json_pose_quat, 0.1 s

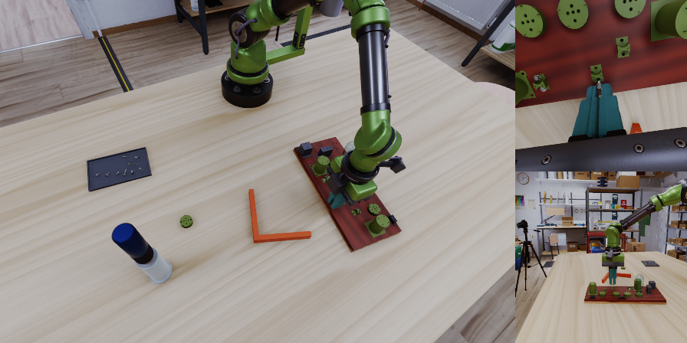R 486 -36 45, 0 -1 -100, 99 -17 0, 5. Camera 622 -380 588, -45 34 -83, 52 85 7
{"arm": {"position": [0.486, -0.036, 0.045], "rotation": [0.002, 0.764, 0.645, -0.001], "gripper": 0.005}}

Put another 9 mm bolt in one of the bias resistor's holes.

{"arm": {"position": [0.485, -0.035, 0.041], "rotation": [0.002, 0.764, 0.645, 0.001], "gripper": 0.006}}
